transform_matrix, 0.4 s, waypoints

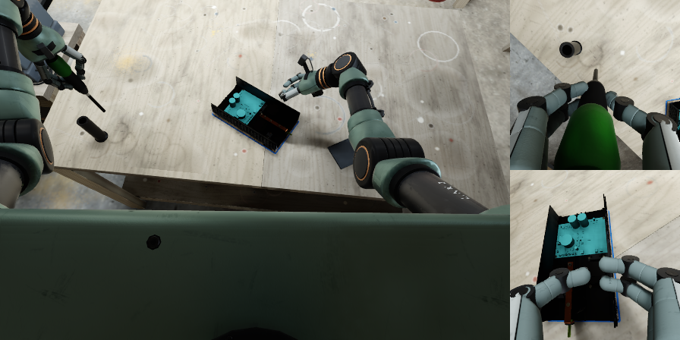R 661 -87 148, 28 65 -71, 82 -55 -17, 9, tips 0 -14 129, 12 12 131, -12 12 131. L 579 504 289, -1 2 -100, 66 -75 -2, 20, tips 0 19 145, 12 -16 146, -12 -20 146. Base. Camera 111 6 830, 36 0 -93, 1 -100 0
right matrix: 0.500 0.818 0.285 0.661 0.529 -0.549 0.648 -0.087 0.686 -0.173 -0.707 0.148; gripper: 0.009; thumb: 0.000 -0.014 0.129; index: 0.012 0.012 0.131; middle: -0.012 0.012 0.131
left matrix: 0.755 0.656 -0.006 0.579 0.656 -0.754 0.024 0.504 0.011 -0.022 -1.000 0.289; gripper: 0.020; thumb: 0.000 0.019 0.145; index: 0.012 -0.016 0.146; middle: -0.012 -0.020 0.146
base: 0.000 0.000 0.000

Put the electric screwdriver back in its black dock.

right matrix: 0.499 0.818 0.285 0.661 0.526 -0.548 0.650 -0.088 0.688 -0.175 -0.704 0.148; gripper: 0.008; thumb: 0.000 -0.013 0.129
left matrix: 0.755 0.656 -0.007 0.579 0.656 -0.754 0.026 0.502 0.012 -0.024 -1.000 0.291; gripper: 0.005; thumb: 0.000 -0.011 0.129; index: 0.012 0.005 0.136; middle: -0.012 0.009 0.132
base: -0.012 0.072 0.002
